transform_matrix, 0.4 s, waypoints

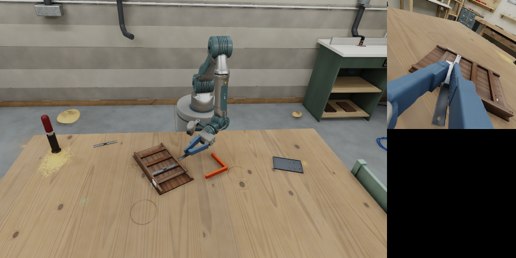R 557 -144 853, 58 -75 -31, -77 -63 9, 7. Base. Camera 1525 -239 1654, -82 10 -56, 10 99 3
matrix: 0.265 -0.770 0.580 0.557 -0.188 -0.631 -0.752 -0.144 0.946 0.091 -0.312 0.853; gripper: 0.007
base: 0.000 0.000 0.000

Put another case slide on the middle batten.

matrix: 0.242 -0.842 0.482 0.547 -0.211 -0.530 -0.821 -0.244 0.947 0.097 -0.306 0.843
